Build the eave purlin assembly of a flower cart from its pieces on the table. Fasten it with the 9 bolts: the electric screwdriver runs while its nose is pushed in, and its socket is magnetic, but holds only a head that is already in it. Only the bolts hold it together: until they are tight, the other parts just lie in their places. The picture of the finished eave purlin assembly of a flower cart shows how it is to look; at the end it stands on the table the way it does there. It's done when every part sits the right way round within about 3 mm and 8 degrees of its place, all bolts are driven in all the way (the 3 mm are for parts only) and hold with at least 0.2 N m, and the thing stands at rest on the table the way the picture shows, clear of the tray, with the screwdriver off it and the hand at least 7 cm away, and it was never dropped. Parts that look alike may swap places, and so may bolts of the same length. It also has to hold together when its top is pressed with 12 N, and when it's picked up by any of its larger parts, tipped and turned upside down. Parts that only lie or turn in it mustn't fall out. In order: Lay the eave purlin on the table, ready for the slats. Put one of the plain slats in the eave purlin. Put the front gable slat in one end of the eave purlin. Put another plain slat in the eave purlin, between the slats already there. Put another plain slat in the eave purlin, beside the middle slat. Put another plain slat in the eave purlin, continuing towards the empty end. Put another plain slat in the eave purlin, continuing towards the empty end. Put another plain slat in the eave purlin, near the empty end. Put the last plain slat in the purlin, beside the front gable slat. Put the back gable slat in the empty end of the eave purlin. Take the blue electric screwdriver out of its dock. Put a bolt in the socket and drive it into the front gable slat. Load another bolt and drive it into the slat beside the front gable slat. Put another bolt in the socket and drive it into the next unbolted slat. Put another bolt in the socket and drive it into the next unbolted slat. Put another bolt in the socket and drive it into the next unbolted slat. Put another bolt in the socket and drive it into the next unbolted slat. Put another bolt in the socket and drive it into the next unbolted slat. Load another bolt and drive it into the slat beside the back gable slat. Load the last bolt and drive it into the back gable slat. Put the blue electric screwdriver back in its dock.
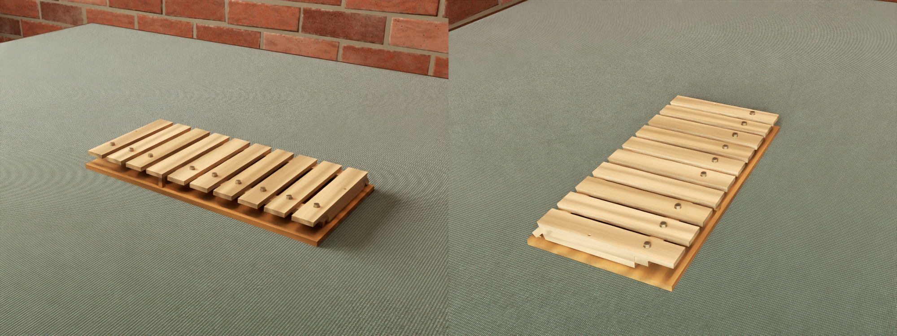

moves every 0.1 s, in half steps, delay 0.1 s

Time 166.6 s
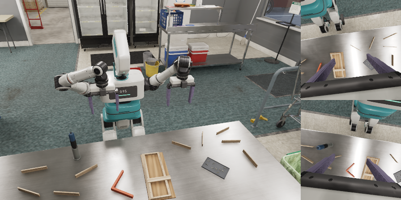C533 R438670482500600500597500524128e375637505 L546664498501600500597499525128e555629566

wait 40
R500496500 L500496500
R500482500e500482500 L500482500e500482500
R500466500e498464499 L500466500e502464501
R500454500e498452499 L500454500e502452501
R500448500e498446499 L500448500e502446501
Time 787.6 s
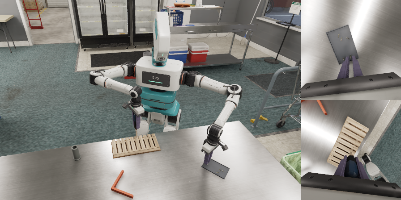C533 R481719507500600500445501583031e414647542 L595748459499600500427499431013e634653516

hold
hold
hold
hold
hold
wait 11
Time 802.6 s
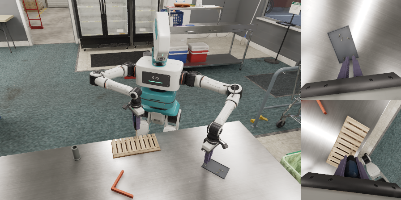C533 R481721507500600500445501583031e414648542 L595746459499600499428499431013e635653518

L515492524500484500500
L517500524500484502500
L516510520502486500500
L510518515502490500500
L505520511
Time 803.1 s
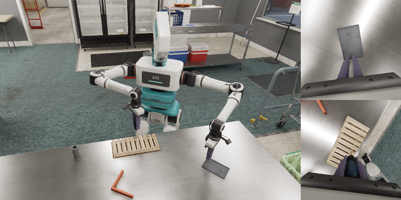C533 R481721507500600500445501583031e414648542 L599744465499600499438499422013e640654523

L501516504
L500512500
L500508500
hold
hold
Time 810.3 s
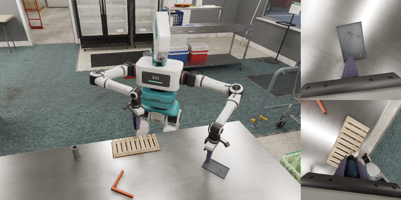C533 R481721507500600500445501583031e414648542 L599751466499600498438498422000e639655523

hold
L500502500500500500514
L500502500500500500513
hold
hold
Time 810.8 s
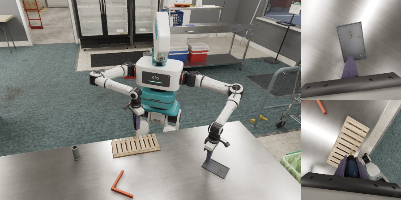C533 R481721507500600500445501583031e414648542 L599751465499600498438498422001e639655523

hold
hold
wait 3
L500496500
L500492500
L500486500
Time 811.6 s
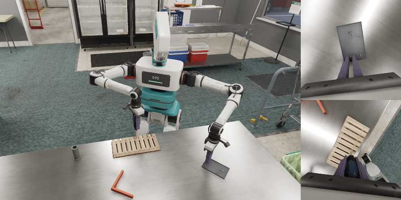C533 R481721507500600500445501583031e414648542 L599751466499600498438498422013e639655523

L500480500
L500480500
L500486500
L500494500
hold
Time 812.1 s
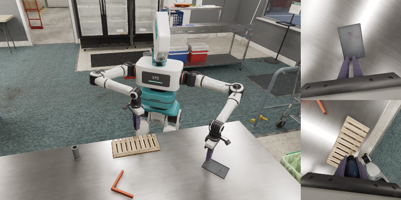C533 R481721507500600500445501583031e414648542 L599747465499600498438498422013e640655524

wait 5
L500496500
R500500500 L500488500
R500504500 L494480501502504502500
R500506500 L485472504501512504500
R500508500 L473466507499522508500
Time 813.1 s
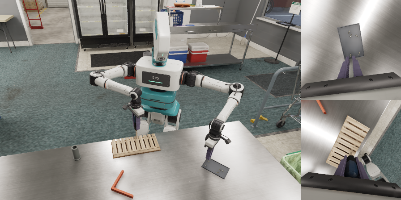C533 R481721507500600500445501583031e414648542 L598744466498600499436498423013e640654524

R500510500 L458466513501536512500
R500514500 L444468515500546516500
R500512500 L431474520500556520500
L425482523499560522503
R500510502 L423488523497562522500
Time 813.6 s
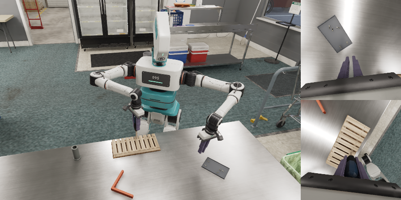C533 R481723507500600500445501583031e415649542 L584735470484599502411486456013e641653525

L423490521493560523496e491494489
L423496521489560525500
L421498521487560527492
L423498521487558527500
L423498521485558526488
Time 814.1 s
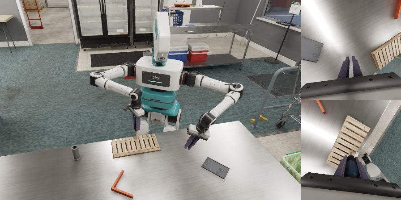C533 R481723507500600499445501583031e415649542 L564734475467594507406466507012e638653521

R500508500 L423496523480556528500
R500510500 L423496523478556528500
L423496521476554529500
L423498521474552529500e484510482
L423498523472552531500
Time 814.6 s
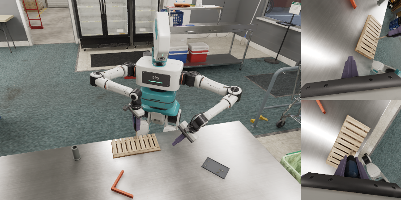C533 R481723507500600500445500583031e415649542 L541733482448584514440452564000e635656517

L423498523472552531500
R500510500 L425502521470548531500
L427504519468546532500
L427508519464546534500
L427514519464542534500
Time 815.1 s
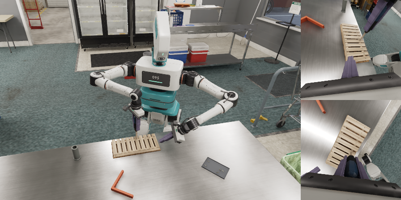C533 R481723507500600500445500583031e415649542 L520733488433571520491465593000e629662511

L431520520464538532500
R500510502 L437524518468532528500e472540484
L448528516475524521500
L460530511482518514500
L473530507491510509500
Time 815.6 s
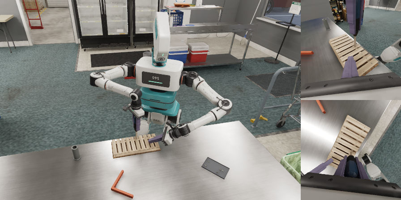C533 R481723507500600499445501583031e415649542 L504739492423560523524493597000e621674506

R500510500 L483530504496504503500
L490526501
L494520501
R500510502 L498512500
L502510500
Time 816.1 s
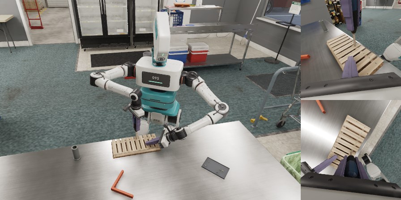C533 R481723507500600499445500583031e415649542 L499745493422558524529500596000e616680505

hold
R500510500
hold
hold
hold
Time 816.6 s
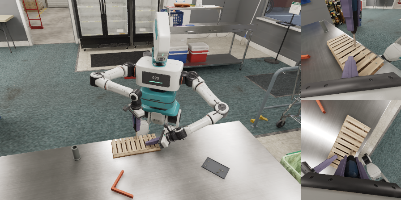C533 R481724507500600499445501583031e415649542 L499745493422557524529500596000e616680506

hold
hold
hold
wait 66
R500506500
R500502500
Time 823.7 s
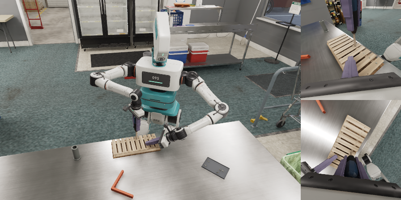C533 R481724507500600499445501583031e415649542 L499745493422557524529500596000e616680506

R500498500
R500494500
R500486500
R500476500
R500474500 L506508503
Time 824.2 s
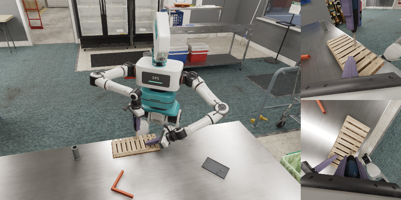C533 R481722507500600499445501583031e414649542 L499745493422557524529500596000e616680506

R498480500 L506504503
R498486500 L508494501
R500490500 L510482497
R502494500 L513466496502498498500
L519456494504496497500
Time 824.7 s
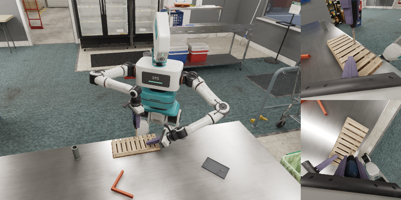C533 R481717507501600500445501583031e414647542 L500744493422558524529499596000e618678506

R500498500 L529456492509492493500
L537460490516486488500
L548468486525476479500
L559476481532468472500
L569486480534462470500
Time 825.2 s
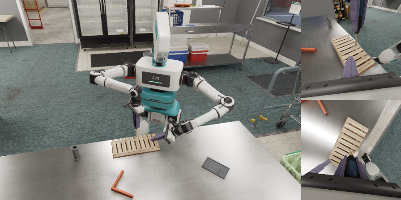C533 R481717507500600500445501583031e414646542 L509733491426563522516485598000e624669508

L575492481536458468514
L577498479536456468506e522464519
L577504479534454468509
L577508479532452470500
L577510477530450469497
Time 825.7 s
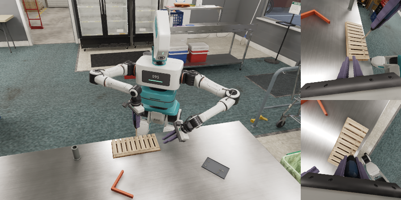C533 R481717507501600499445501583031e414645542 L530730485438577517469456584014e632658514

L577508477528450469500
L577506477526448469500
L577508477524446471500
L577508479522446472500
L579508479520444472500
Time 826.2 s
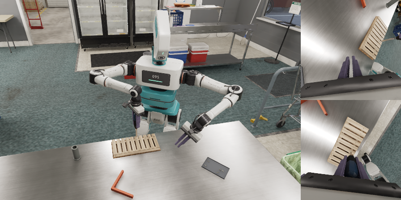C533 R481717507501600500445501583031e414645542 L551733479454588512423454544011e636655519

L579508478517442474505
L577508477515442474500
L575508479513442473500
L575512479511440473500e505490509
L577516477509440475497
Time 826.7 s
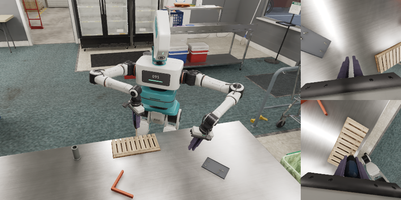C533 R481717507501600500445501583031e414645542 L573735473472596507404473489016e640654523

L577520477505440476500
L575524479503440478500
L569526482500444480500
L558528485500450482500
L542528489500464486500
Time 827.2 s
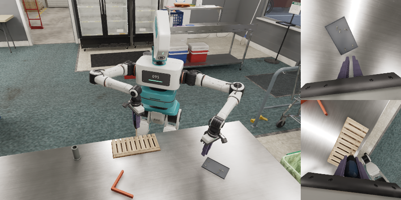C533 R481717507500600500445501583031e414645542 L591740468489599502420492441013e641654525

L529526492499476490500
L517524496499486494500
L504520499
L500514500
L500510500
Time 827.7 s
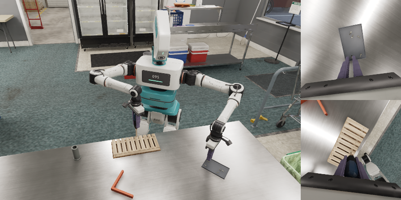C533 R481717507500600500445501583031e414645542 L600747466498600500438499422013e640655524

hold
hold
hold
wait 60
L500502500
L498506498500502498500
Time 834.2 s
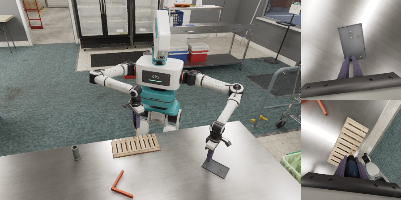C533 R481717507500600500445501583031e414645542 L600748466498600499437499422013e640655524

L496510498500506498500
L496514498
L498516498500502500500
L500514498500502500500
L500510500
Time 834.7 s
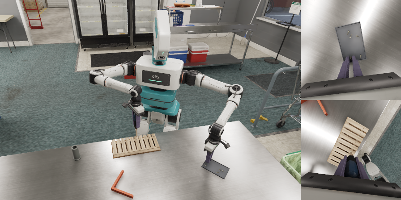C533 R481717507500600500445501583031e414645542 L599752465499600500435499424013e639656522

hold
hold
L500500500500500500487
hold
hold
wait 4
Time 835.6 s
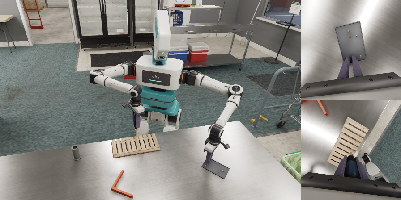C533 R481717507500600500445501583031e414645542 L599753465499600500435499424013e638656521

hold
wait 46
R499494496 L500498500
R497488490 L500496500
R495478475 L504494499
R493466461 L509492495
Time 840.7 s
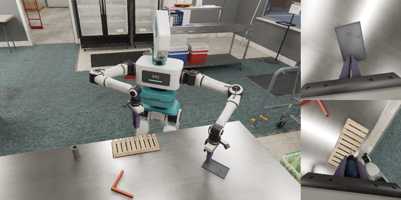C533 R481716506500600500445501583031e415645542 L599752465499600500435499424006e638656521

R489456444 L511496493
R484452430 L511500493500500502507
R482452419 L509504495
R482454413 L504508497500500500515
R480462413 L502508498500500500504
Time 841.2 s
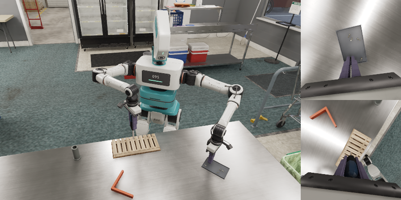C533 R477704487501600501445500583031e420641539 L602752463498600500435499424010e639656522

R482470415 L500504500500500500493
R485482426496500501500
R487494440 L500500500
R491506461
R494514479
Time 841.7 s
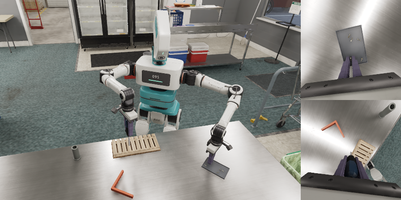C533 R473699468500600500445500583031e434640532 L602753463499600500435499424010e639656522

R497512492 L498500504
R498508498 L493500505
R500504500 L491500507
L491500507
L493502507
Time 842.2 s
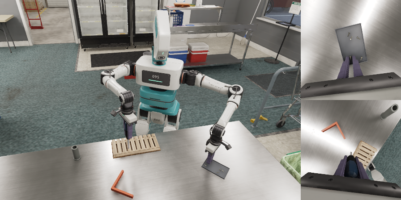C533 R472702465500600499445501583031e435641531 L600753464499600500435499424014e639656522

L495504505500500500497
L495506505
L498506504502500500494
L498506504
hold
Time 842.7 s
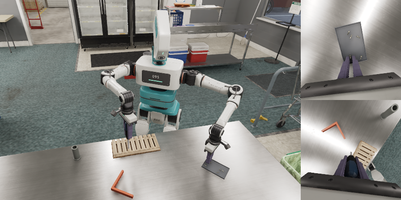C533 R472702466500600499445501583031e435641531 L600753465499600500435499424005e639656522

hold
L500506502500500500495
hold
hold
hold
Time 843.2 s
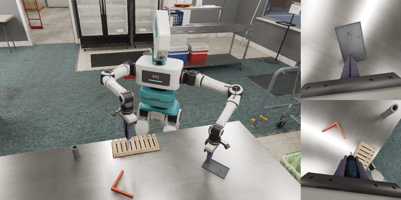C533 R472702466500600499445501583031e435641531 L599753465499600499435499424002e639656522

hold
L502504502
L502498502
L496486501502504502500
L486472500499508506500
L468462498501518510500
L450460498500530516500
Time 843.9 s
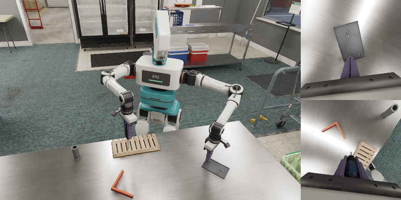C533 R472702465500600499445501583031e435641531 L597749465496600500431497427002e639656523

L430464497499542522500
L415470500501552528500
L407474501500556532500
L403480500496556534500e479498475
L403486500490556535500
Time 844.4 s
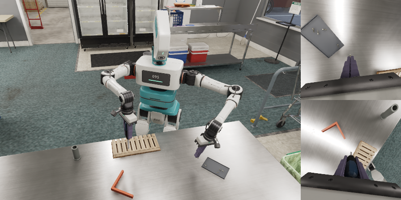C533 R472702465500600499445501583031e435641531 L576740465473596507409477464002e637655519

L403488498485554536500
L401492500483552538500
L399494500481552538500
L399494500477550538500
L401492500475548539500
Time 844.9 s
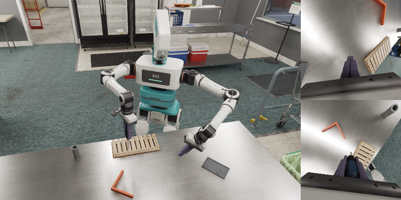C533 R472702465500600499445501583031e435641531 L549738465447584514418445516002e630659512

L403490502473546539500
L403492500471544541500e464534478
L403492498467540542500
L405492498465538542500
L405490500463536542500
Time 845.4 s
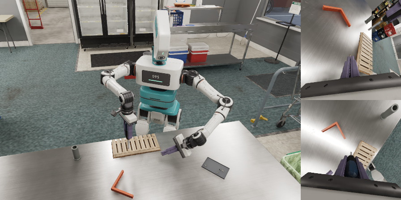C533 R472702465500600499445501583031e435641531 L522736464426564521459432561002e620669506

L405490500460534543500
L405494498460530543500
L407498501458528545500
L407500501456524545500
L407504499454518545500
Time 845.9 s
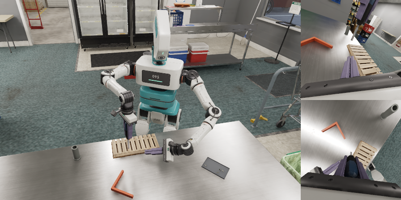C533 R472702465500600499445501583031e435641531 L495734464412538527507454589002e604685502

L412508497456514543500
L420510498461512538500
L433510502468510530500
L449508504477506521500
L466506502486502512500
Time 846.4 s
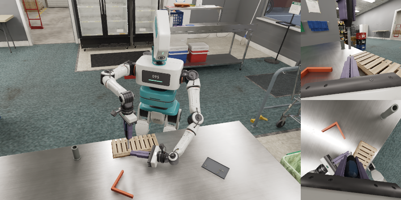C533 R472702465500600499445501583031e435641531 L474737464405515529528494596002e578699504

L482502502
L492500501498500500500
hold
hold
hold
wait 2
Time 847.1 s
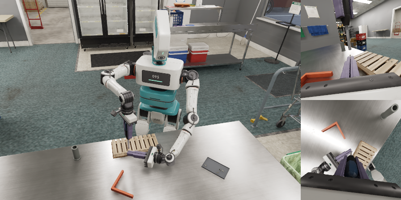C533 R472702465500600499445501583031e435641531 L470737465405513529529499596002e571699505

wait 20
R498502500
R496506500
R494510499
R492512499
R494514499
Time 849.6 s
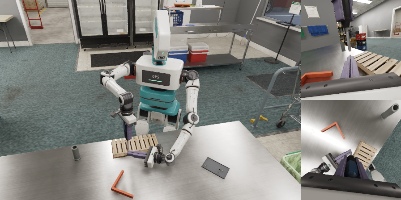C533 R471704465500600499445501583031e435642531 L470737465405513529529499596002e571699505

R496514500
R500512502
R500508502
R500504500
R500502500
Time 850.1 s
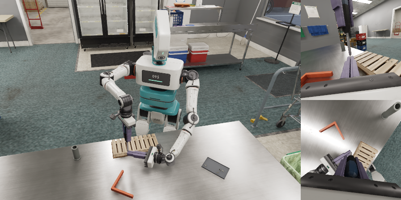C533 R470707465500600499445501583031e433644532 L470737465405513529529499596002e571699505

L500498500
hold
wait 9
R500502500
R500506500
R500508500
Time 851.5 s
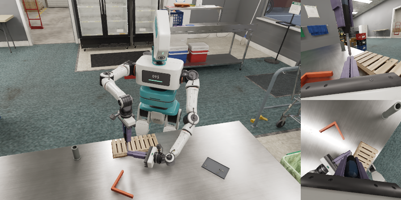C533 R470708465500600499445501583031e433644532 L470737464405514529529499596002e571699505

R500510500
R500510500
R500510500
R500512502
R500512502
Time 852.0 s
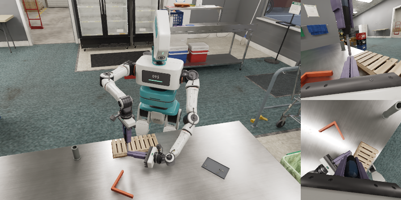C533 R470709465500600499445501583031e433645531 L470738464405514529529499596001e571699505

R500512500
hold
R500504502
R500496502
R500494502
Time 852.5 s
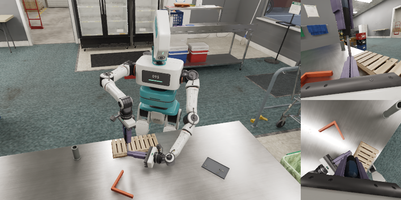C533 R470709465500600499445501583031e433645531 L470738465405514529529499596002e571699505

hold
R500502500
hold
hold
hold
hold
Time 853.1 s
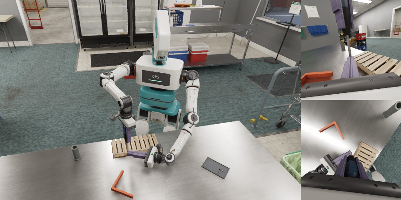C533 R470709465500600499445501583031e433645531 L470737464405514529529499596000e571699505

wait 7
L500498500500500500514
L500498500500500500513
hold
L502498500500500502500
hold
